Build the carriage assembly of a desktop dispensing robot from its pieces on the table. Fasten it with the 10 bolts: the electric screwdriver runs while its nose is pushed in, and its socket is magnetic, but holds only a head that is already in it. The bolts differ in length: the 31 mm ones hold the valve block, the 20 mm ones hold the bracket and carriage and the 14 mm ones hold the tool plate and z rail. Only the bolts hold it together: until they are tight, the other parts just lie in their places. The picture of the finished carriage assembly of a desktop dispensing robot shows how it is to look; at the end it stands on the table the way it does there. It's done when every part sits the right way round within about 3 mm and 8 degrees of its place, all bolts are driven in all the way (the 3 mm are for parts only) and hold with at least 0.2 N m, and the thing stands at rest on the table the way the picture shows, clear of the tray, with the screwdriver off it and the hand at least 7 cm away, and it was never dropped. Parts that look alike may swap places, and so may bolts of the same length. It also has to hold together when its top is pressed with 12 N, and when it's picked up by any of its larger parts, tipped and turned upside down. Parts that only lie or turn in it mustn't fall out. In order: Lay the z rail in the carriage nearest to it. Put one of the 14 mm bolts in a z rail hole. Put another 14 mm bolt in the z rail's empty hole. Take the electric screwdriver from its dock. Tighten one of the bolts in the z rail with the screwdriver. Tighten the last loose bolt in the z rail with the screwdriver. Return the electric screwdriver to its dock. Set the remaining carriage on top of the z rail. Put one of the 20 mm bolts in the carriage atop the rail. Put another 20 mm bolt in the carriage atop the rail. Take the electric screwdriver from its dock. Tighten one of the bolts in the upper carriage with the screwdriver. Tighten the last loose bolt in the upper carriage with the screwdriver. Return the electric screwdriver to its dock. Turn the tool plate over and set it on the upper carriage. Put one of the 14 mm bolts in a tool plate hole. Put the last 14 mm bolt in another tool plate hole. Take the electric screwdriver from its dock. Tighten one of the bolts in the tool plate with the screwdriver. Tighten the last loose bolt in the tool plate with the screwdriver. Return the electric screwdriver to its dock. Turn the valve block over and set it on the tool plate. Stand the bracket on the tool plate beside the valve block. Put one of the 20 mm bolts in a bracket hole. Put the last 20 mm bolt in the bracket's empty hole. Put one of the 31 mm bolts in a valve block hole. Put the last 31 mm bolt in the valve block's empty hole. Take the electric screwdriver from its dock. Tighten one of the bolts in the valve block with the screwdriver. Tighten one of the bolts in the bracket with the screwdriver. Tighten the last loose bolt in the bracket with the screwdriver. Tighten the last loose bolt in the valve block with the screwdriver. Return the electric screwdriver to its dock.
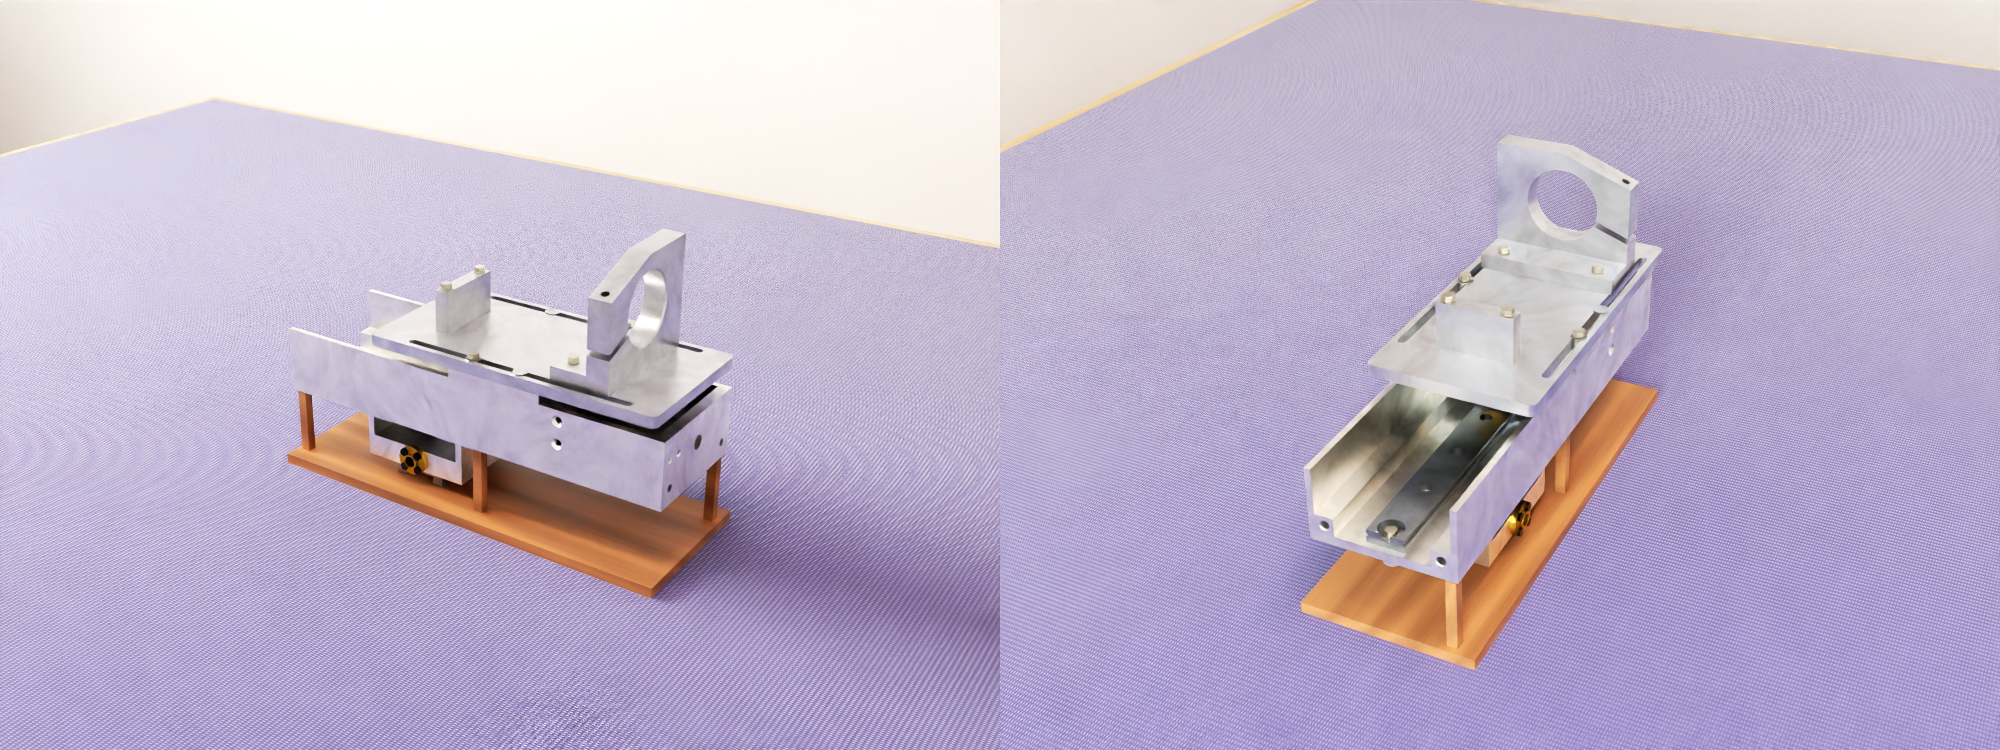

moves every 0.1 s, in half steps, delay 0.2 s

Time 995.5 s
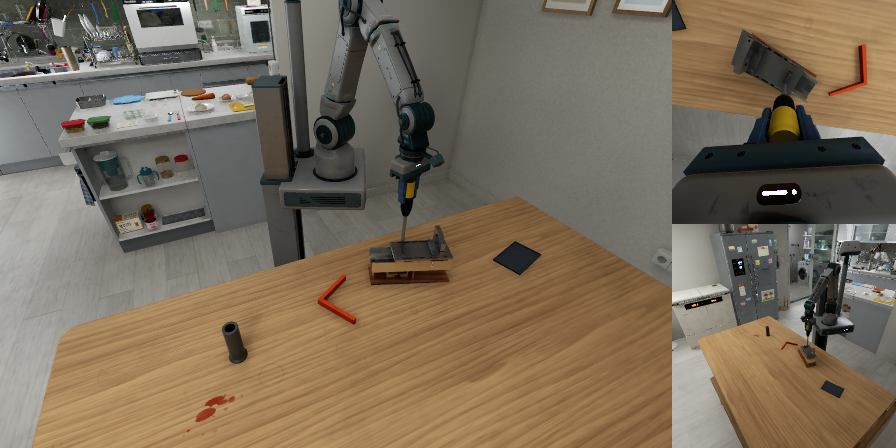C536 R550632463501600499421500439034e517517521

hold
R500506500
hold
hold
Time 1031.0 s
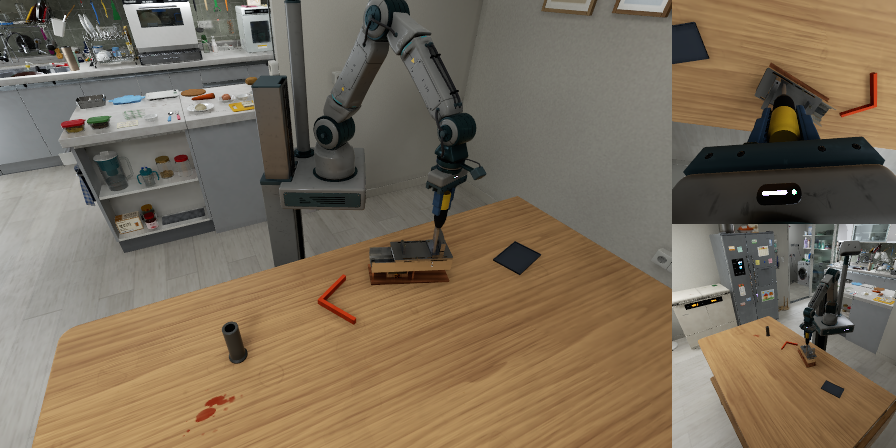C536 R573636453500600499421500439034e534525511

hold
hold
hold
hold
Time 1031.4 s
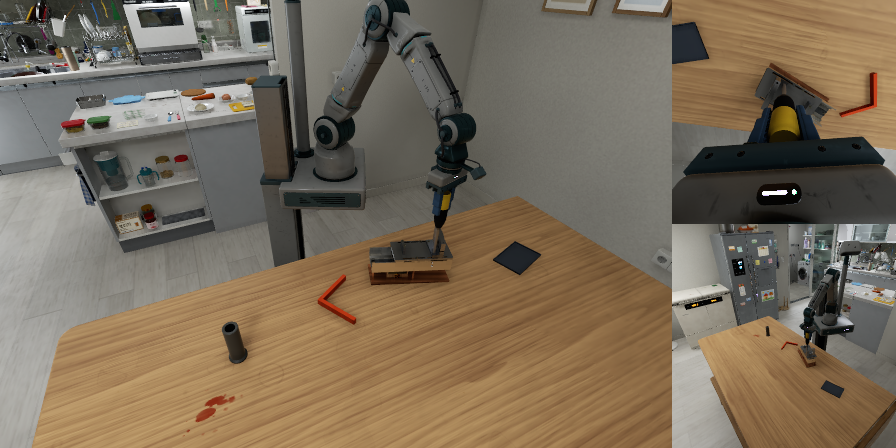C536 R573636453500600499421500439034e534525511

R501508502
hold
R500508500
hold
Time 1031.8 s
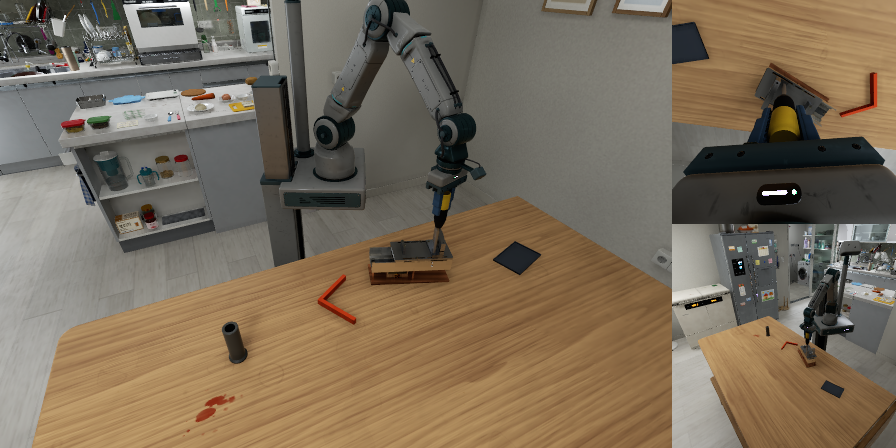C536 R573636453500600499421500439034e534525511

hold
R501508502
hold
hold
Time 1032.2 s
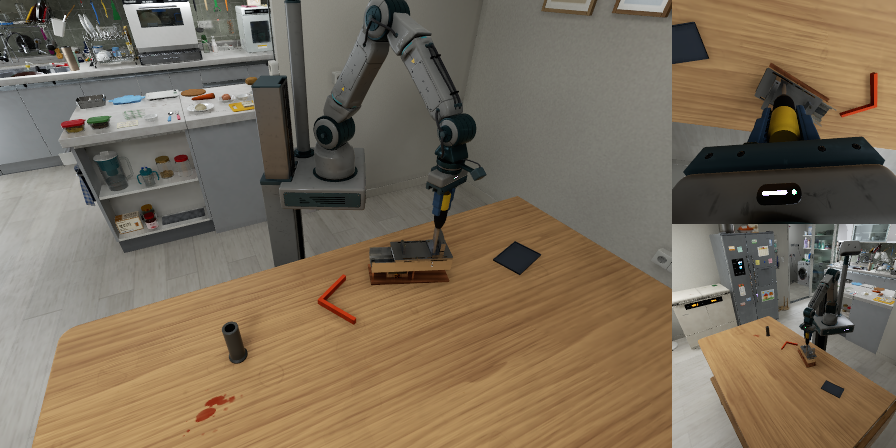C536 R573637453500600499421500439034e534525511

hold
hold
R501508502
hold
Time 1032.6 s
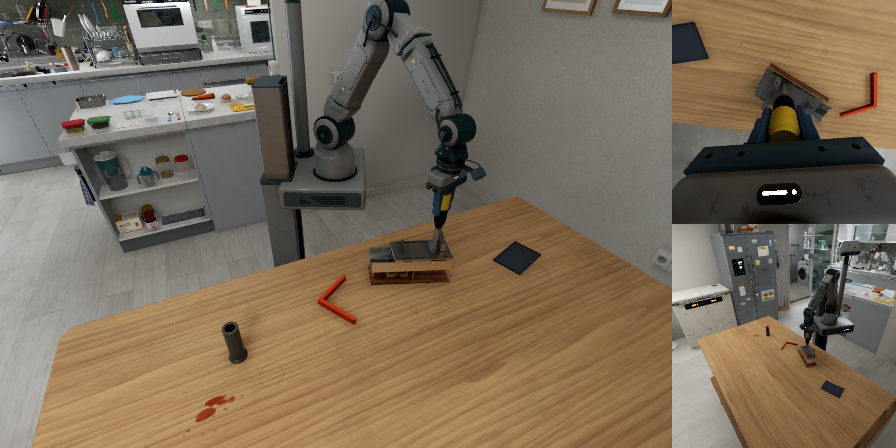C536 R573637453500600499421500439034e534525511

hold
R500508500
hold
hold
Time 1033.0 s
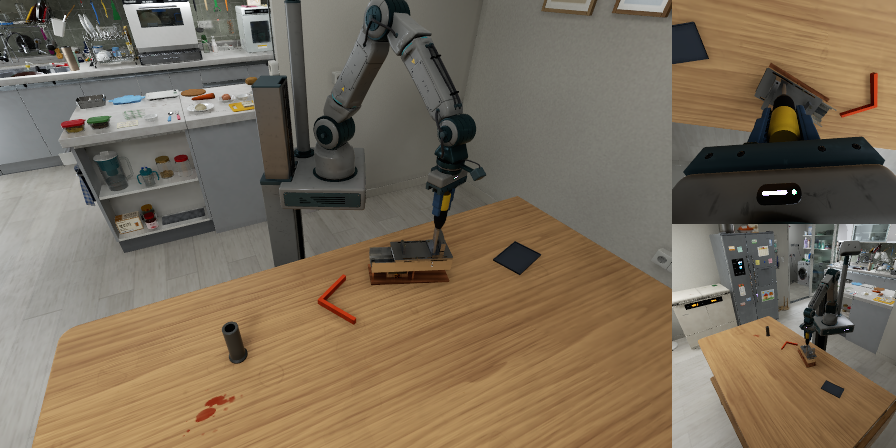C536 R573637453500600499421500439034e534525511

hold
hold
R501508502
hold
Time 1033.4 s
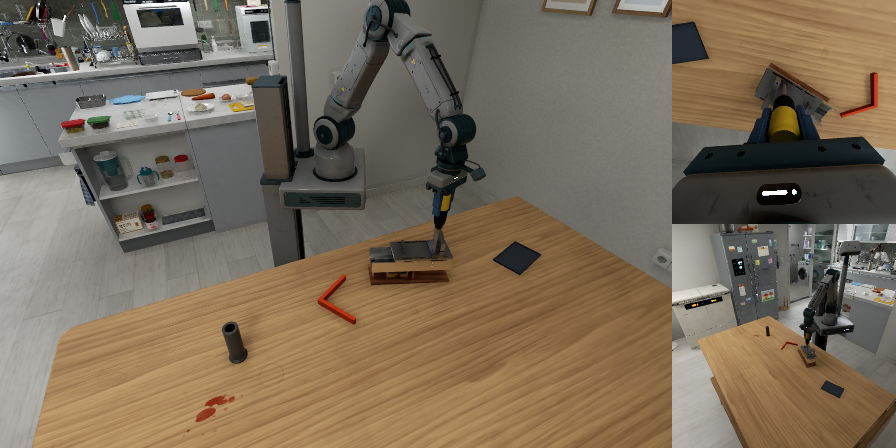C536 R573637453500600499421500439034e534525511

hold
hold
hold
hold
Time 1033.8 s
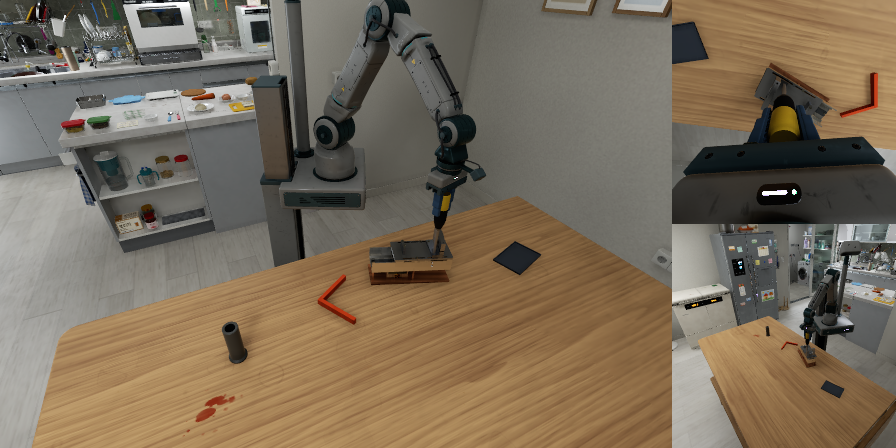C536 R573637453500600499421500439034e534525511

hold
hold
hold
hold
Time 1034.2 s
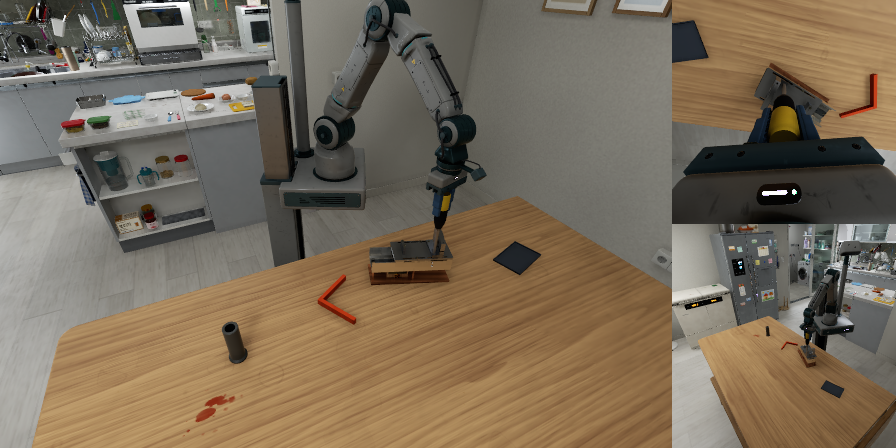C536 R573637453500600499422500438034e534525511

hold
hold
R501508502
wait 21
R500504500
R500494500
R498480501
R495462503
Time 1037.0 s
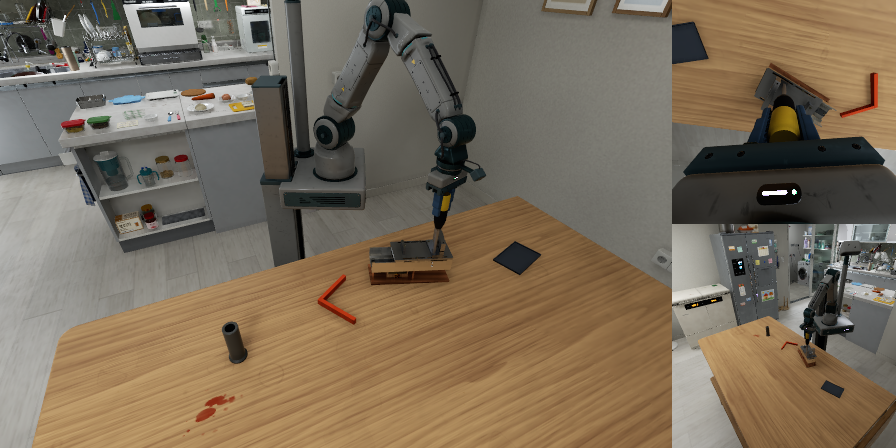C536 R573637453500600499421500439034e534525511

R481442505
R458434505
R437440505
R426452503
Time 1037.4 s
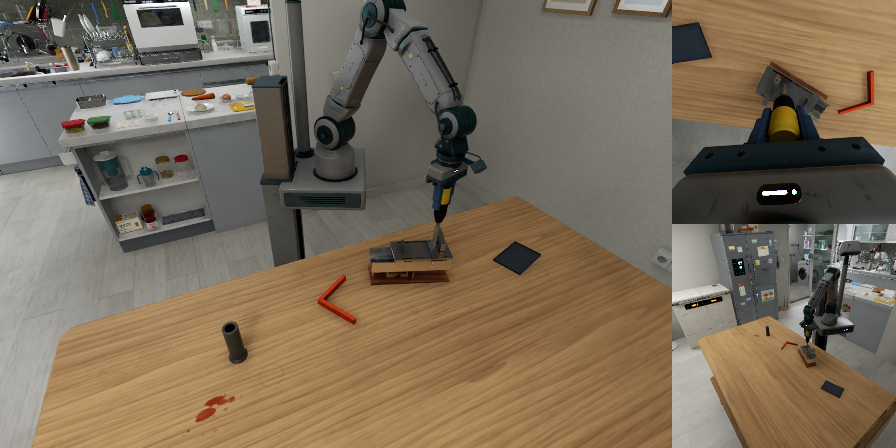C536 R571630454501600499421500439034e530522514

R424466504
R433488506
R448504506
R472516503
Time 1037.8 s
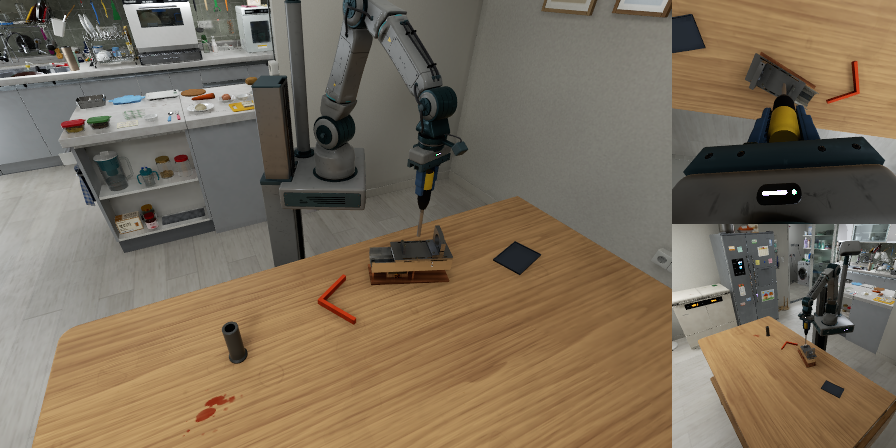C536 R557620454501600499421500439034e519517520

R490518501
R498512501
hold
R500498500
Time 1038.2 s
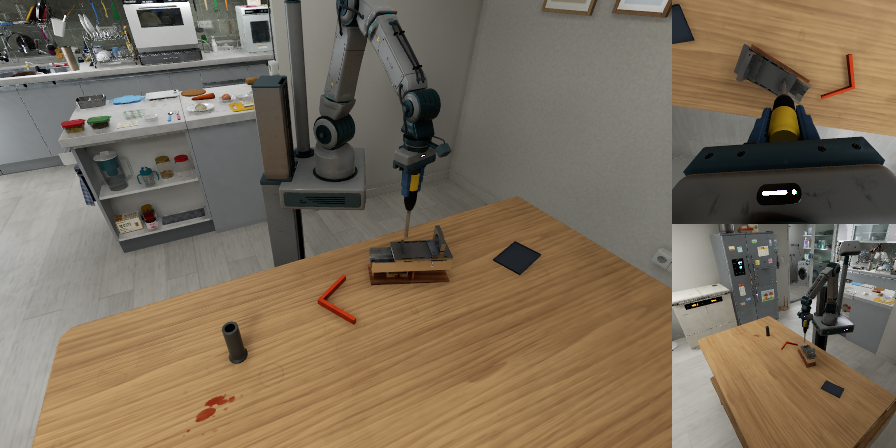C536 R550623455501600499421500439034e516517521

hold
hold
hold
hold
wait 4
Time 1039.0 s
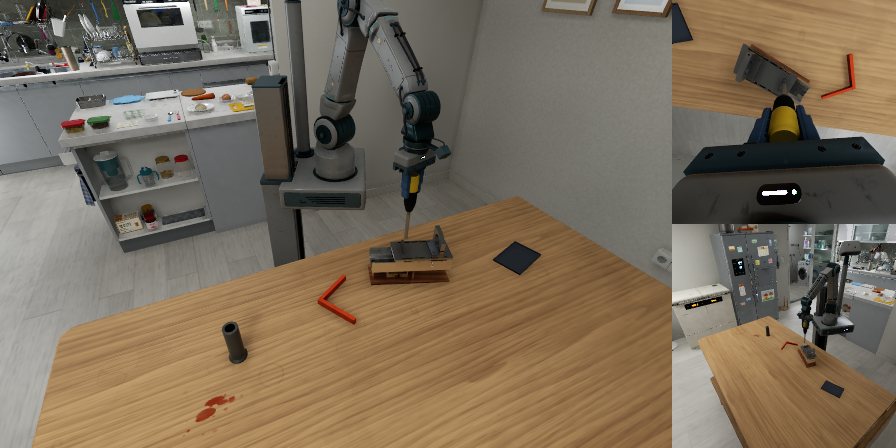C536 R550624455501600499421500439034e516517520

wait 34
R500504500
R501514498
R501522498
R501526498
R500524500
R498518501
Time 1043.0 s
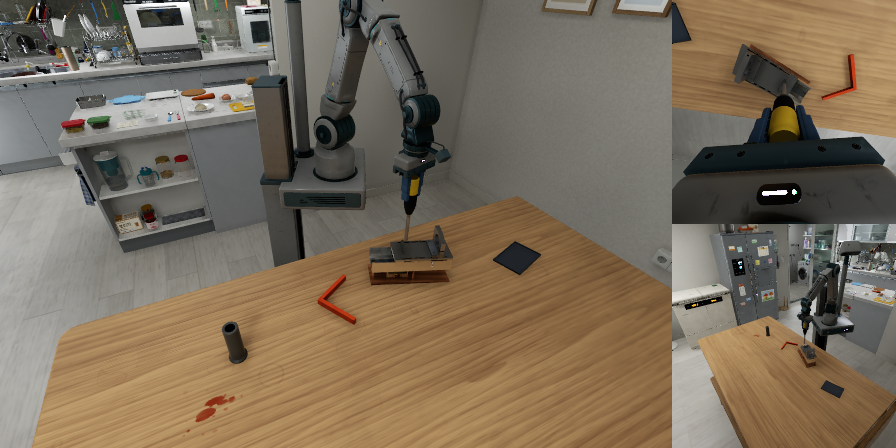C536 R551626455501600499421500439034e518517519

R498510501
R498508501
hold
R500504500
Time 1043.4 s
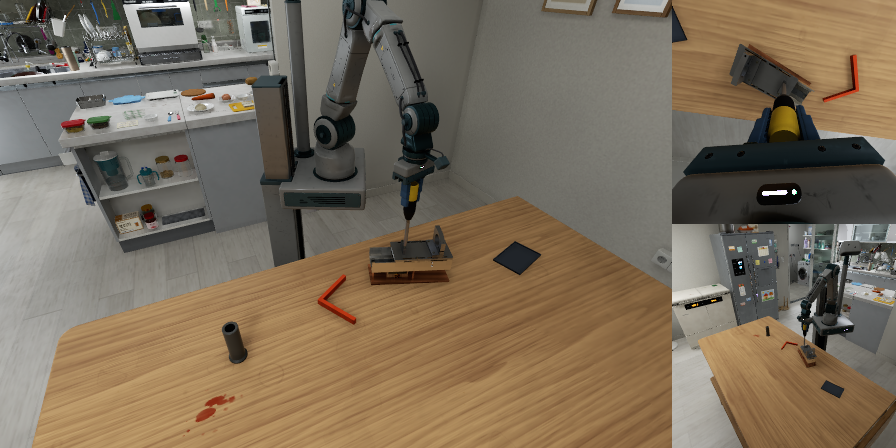C536 R550630455501600499421500439034e520518517

hold
R501506502
hold
R500506500
R500506500
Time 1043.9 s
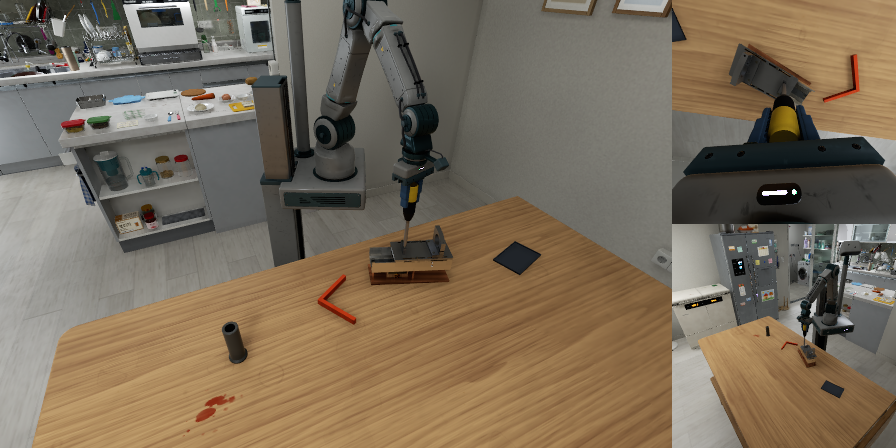C536 R550631455501600499421500439034e520518517

hold
hold
R501506502
hold
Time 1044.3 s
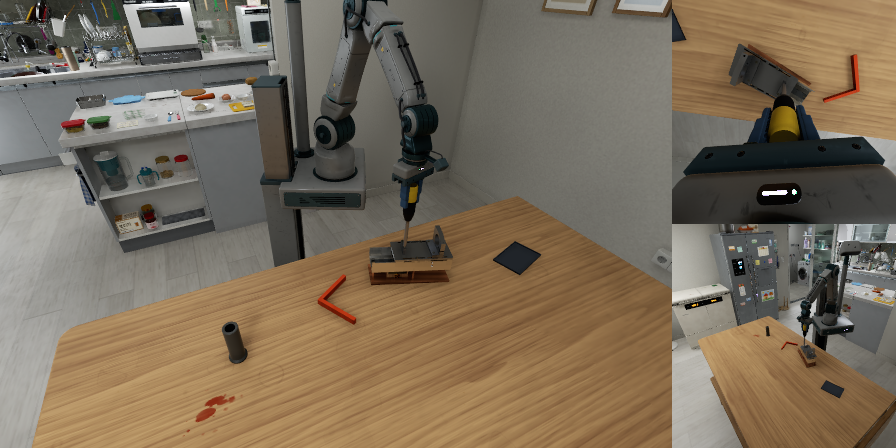C536 R550631455501600499421500439034e520518517

R502506499
hold
R500506500
hold
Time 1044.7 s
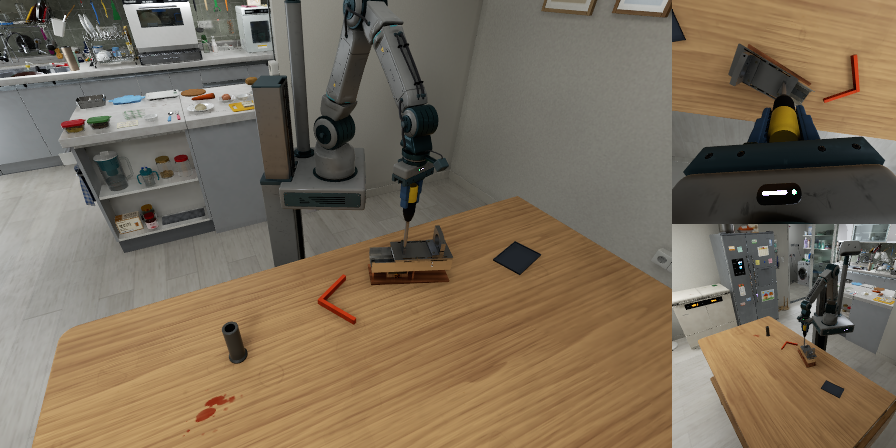C536 R550631455501600499421500439034e520518517

R501508502
hold
hold
hold
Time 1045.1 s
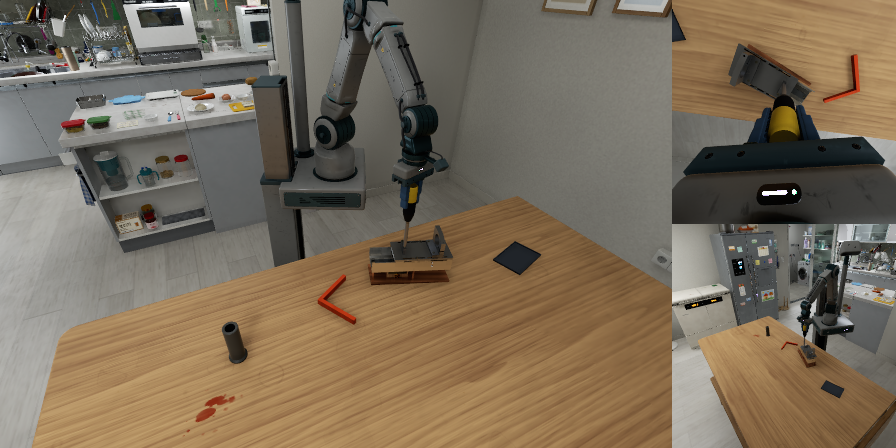C536 R550632455501600499421500439034e520518517

hold
hold
hold
R500508500
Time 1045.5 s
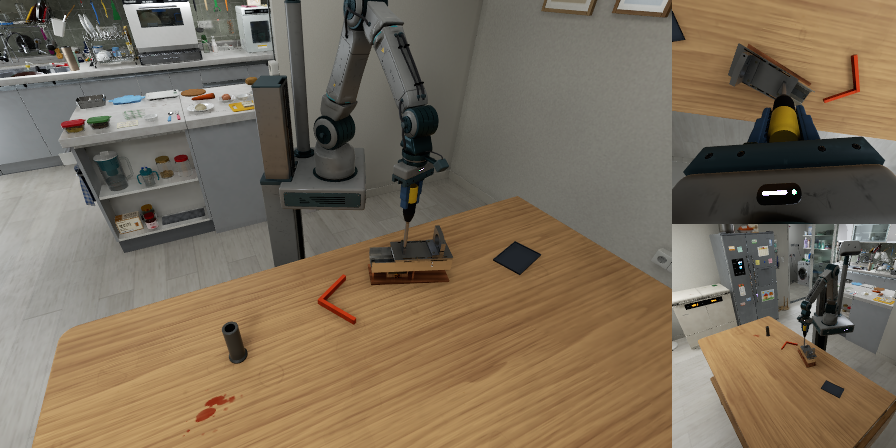C536 R550632455500600499421500439034e520519517

hold
R500506500
hold
hold
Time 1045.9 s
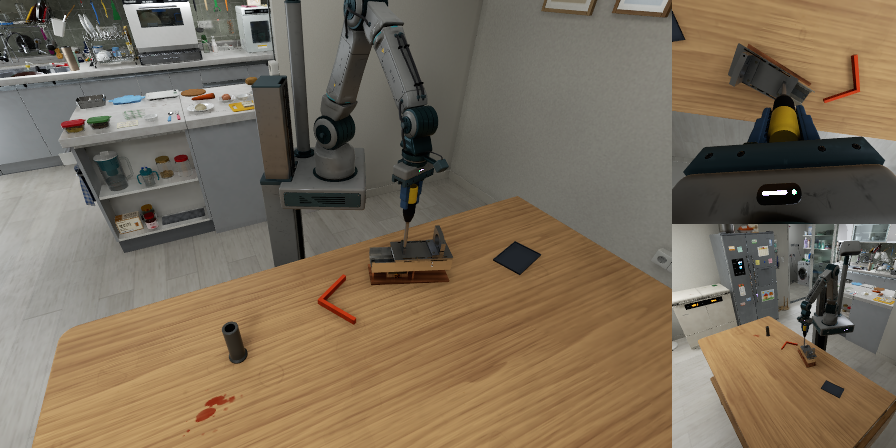C536 R550632455501600499421500439034e520519517

hold
R501508502
hold
hold
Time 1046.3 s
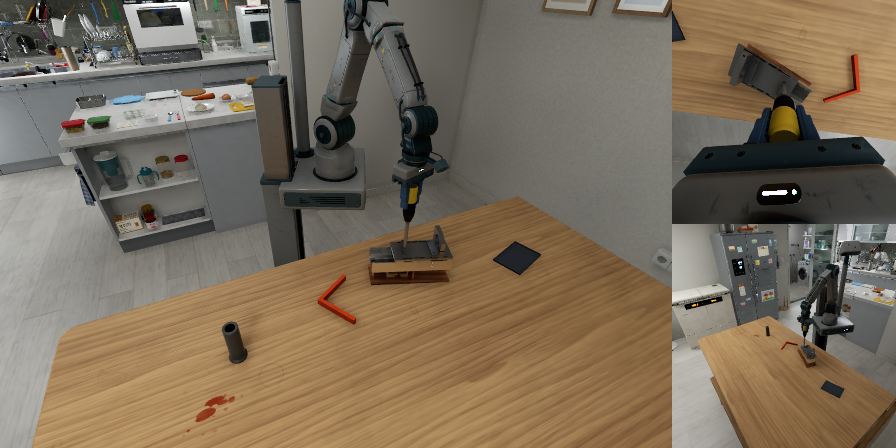C536 R550632455501600499421500439034e520519517

hold
hold
hold
R500508500
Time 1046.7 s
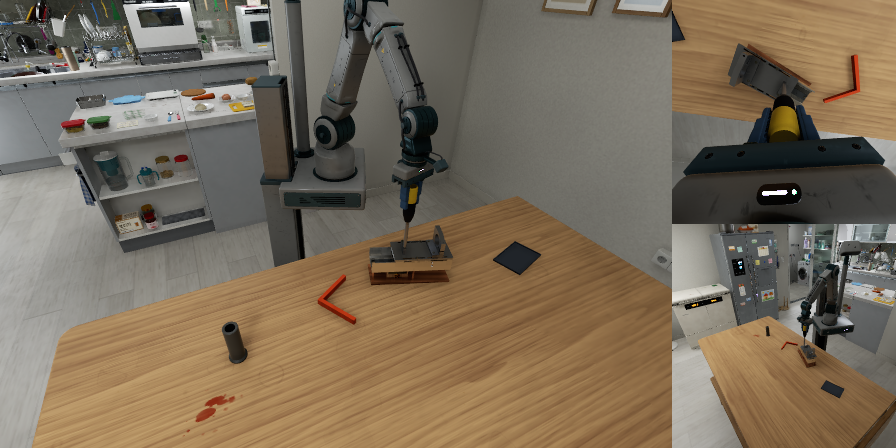C536 R550632455501600499421500439034e520519517

hold
hold
hold
hold
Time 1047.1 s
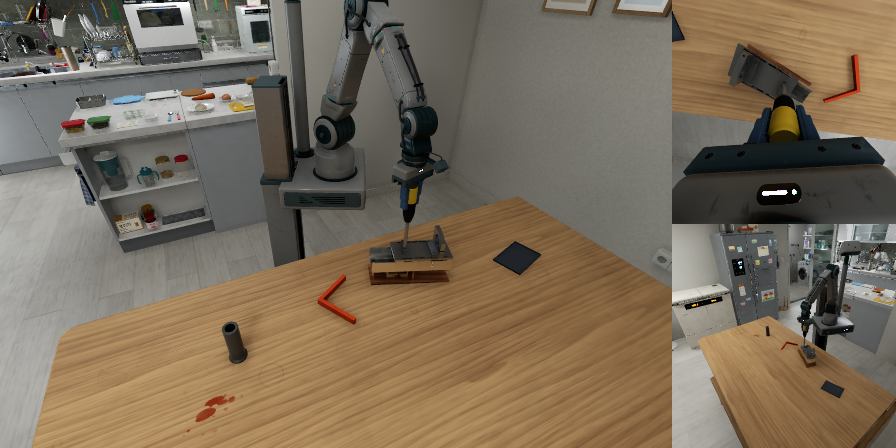C536 R550632455501600499421500439034e521519516

hold
hold
hold
hold
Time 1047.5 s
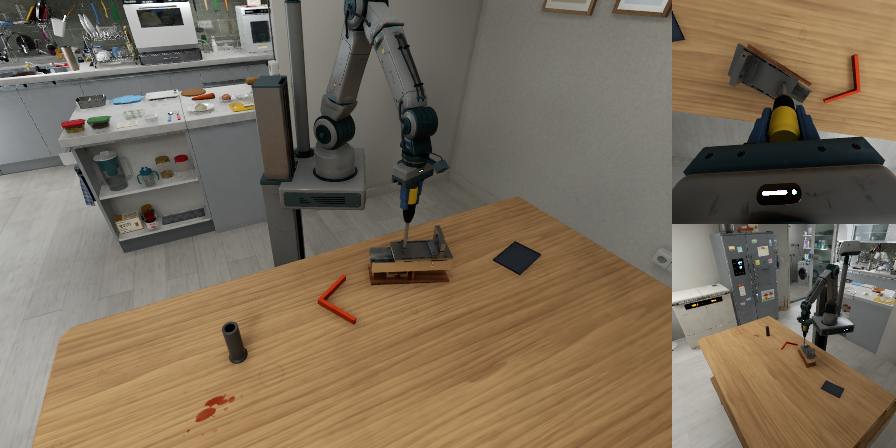C536 R550632455501600499421500439034e521519516

hold
hold
R502508501
hold
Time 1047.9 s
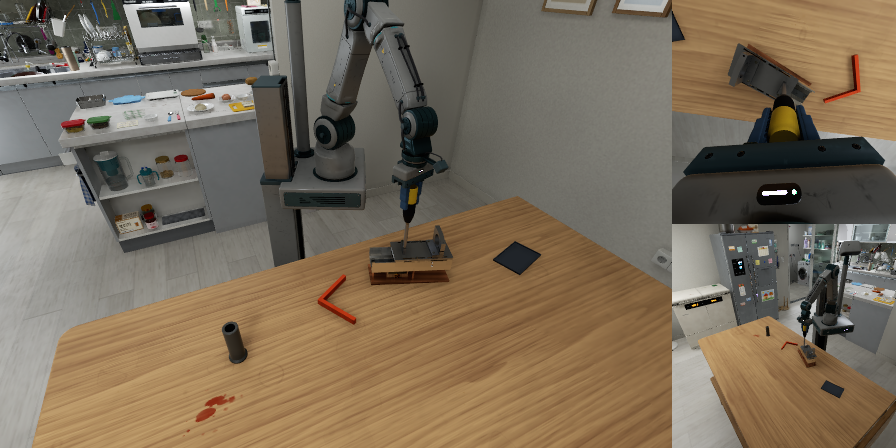C536 R550632455501600499421500439034e521519516

R500506500
hold
R500506500
hold
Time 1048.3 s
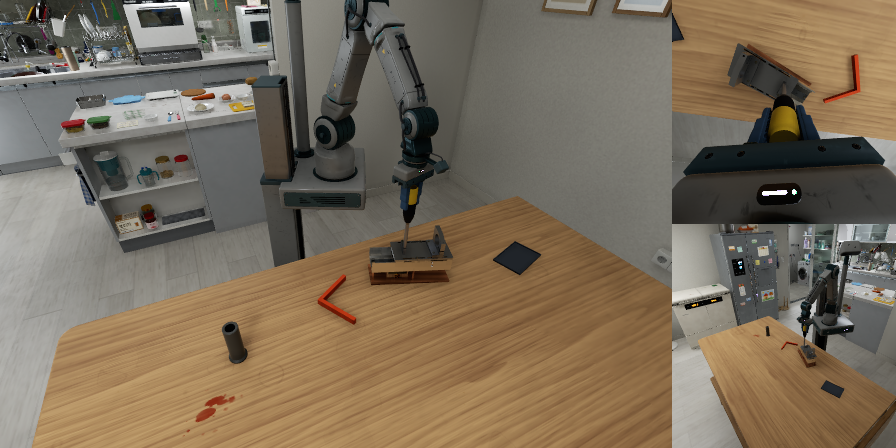C536 R550633455500600499421500439034e521519516

hold
hold
hold
R501508502
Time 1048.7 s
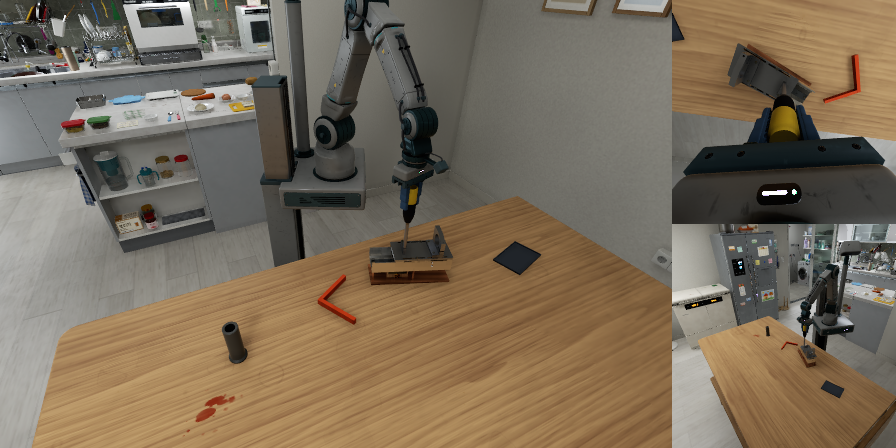C536 R550633455500600499421500439034e521519516

hold
hold
hold
R500506500
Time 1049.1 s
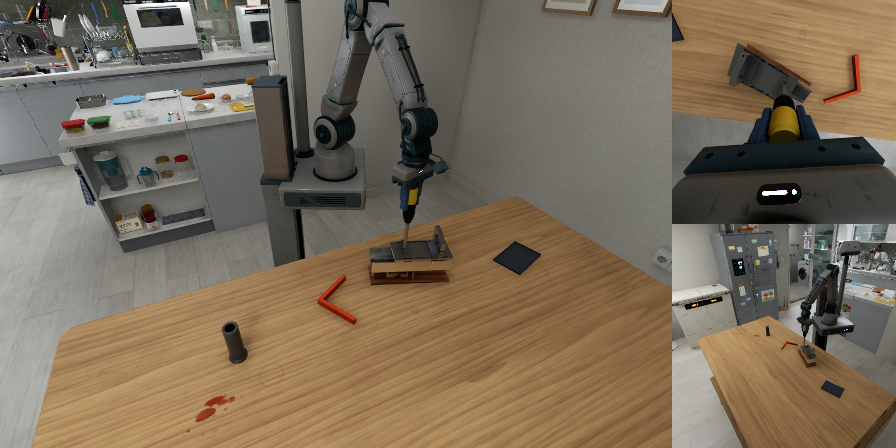C536 R550633455501600499421500439034e521519516

hold
hold
hold
hold
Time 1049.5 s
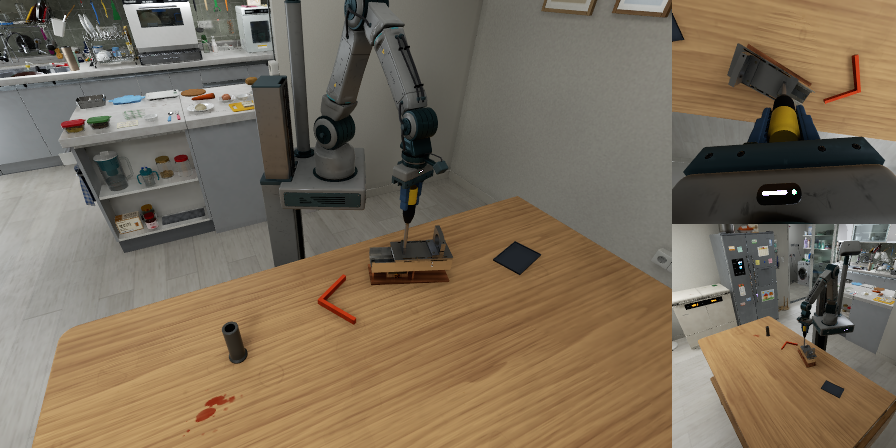C536 R550633455501600499421500439034e521519516

hold
hold
hold
hold
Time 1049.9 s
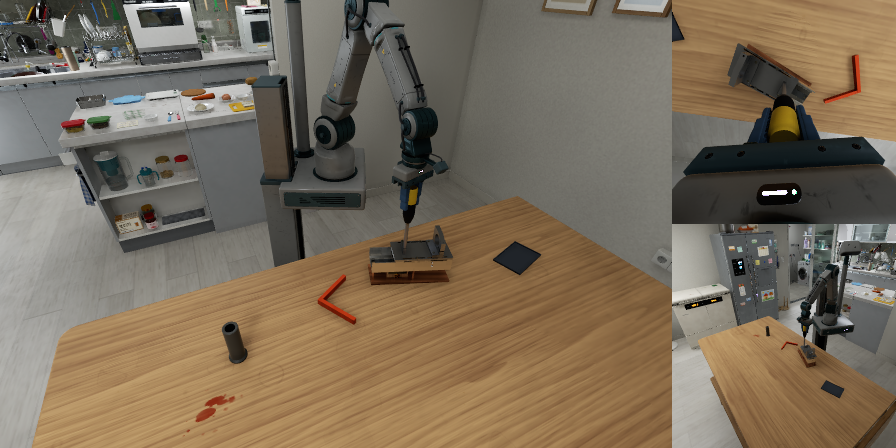C536 R550633455501600499421500439034e521519516

R501508502
hold
hold
R500506500
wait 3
